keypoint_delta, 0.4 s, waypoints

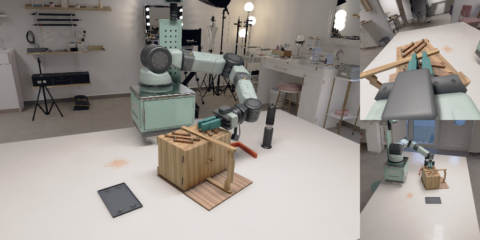R 89 364 909, -88 13 -45, -46 -1 89, 14. Camera 549, 1 35 94, 100 -2 0

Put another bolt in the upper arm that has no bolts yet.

R499475498501501500501501500
